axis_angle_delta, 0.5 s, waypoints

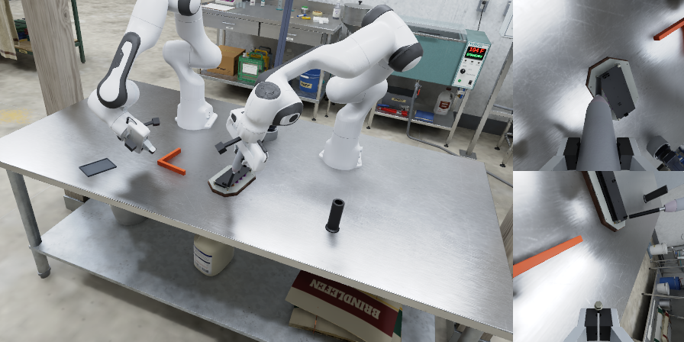R 512 -279 105, 0 83 -55, 46 49 74, 2. L 537 83 199, -20 -31 -93, -54 -76 37, 32. Camera 1554 472 842, -80 -26 -54, -36 93 8

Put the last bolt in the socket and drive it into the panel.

right position: -1.2 4.4 0.1; rotation: 0.37 0.83 -0.41 34.8; gripper: 0.0
left position: -0.4 -2.9 4.8; rotation: 0.82 -0.56 0.09 1.8; gripper: 0.0
